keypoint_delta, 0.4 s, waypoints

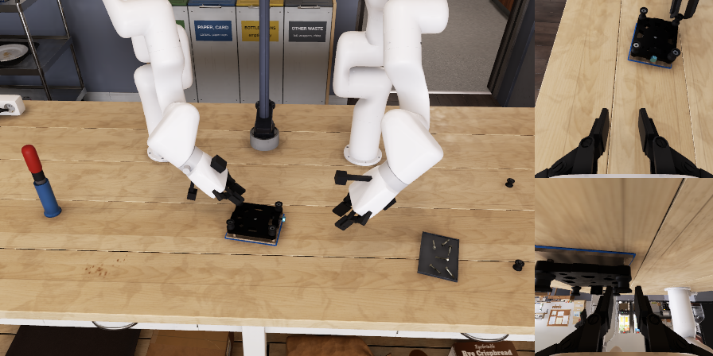R -96 866 1006, 71 71 -3, 5 0 100, 29. L 186 814 859, -63 77 0, -1 -1 100, 40. Camera 936, 0 63 78, 100 1 0

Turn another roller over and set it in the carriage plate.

R500500500500500500500500500 L629492478523518495531519495
